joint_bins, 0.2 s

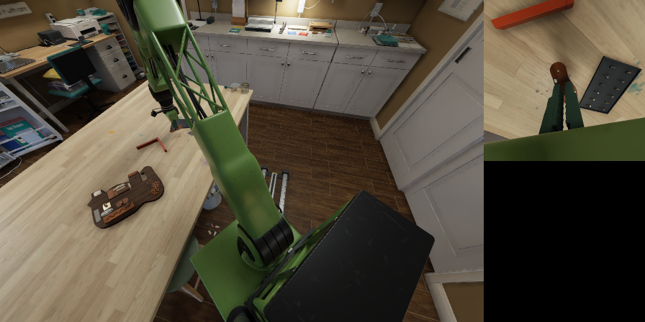R joints 4 42 104 0 33 -92, 852 -55 60, 2 0 -100, 100 -4 2, 7. Torso joints 555. Base. Camera -2 145 710, 48 -41 -78, -65 -76 0

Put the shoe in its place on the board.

119 123 141 129 120 91 10 128 128 128 128
